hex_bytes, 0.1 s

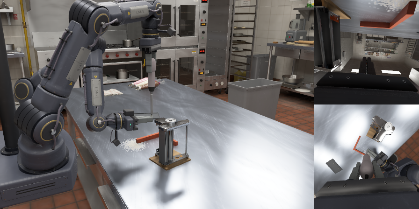R -24 188 1088, 0 100 0, -34 0 -94, 35. L -33 397 1080, 89 9 44, -44 1 90, 2. Base. Camera 529, 0 30 96, 100 0 0

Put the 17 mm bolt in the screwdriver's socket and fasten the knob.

8047FE809800800800C63800800800800800800FFF800800800
